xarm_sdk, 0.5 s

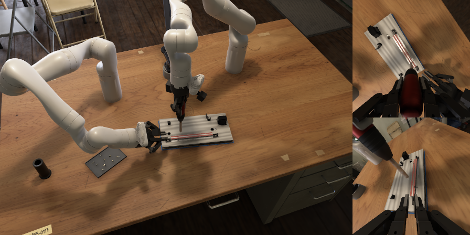R 441 -186 95, -21 81 -55, 89 -8 -45, 11. L 427 -100 227, 0 1 -100, 74 -68 0, 32. Camera 1155 -357 1109, -60 20 -77, 31 95 0
right.set_servo_cartesian([440.9, -186.2, 95.2, -140.6, -44.5, 55.1])
right.set_gripper_position(109)
left.set_servo_cartesian([426.5, -99.7, 227.4, -179.7, -0.6, 47.3])
left.set_gripper_position(323)

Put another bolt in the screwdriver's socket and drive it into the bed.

right.set_servo_cartesian([436.1, -224.8, 96.3, -139.4, -26.8, 42.6])
right.set_gripper_position(86)
left.set_servo_cartesian([428.6, -112.9, 207.1, -179.8, -0.7, 31.2])
left.set_gripper_position(0)
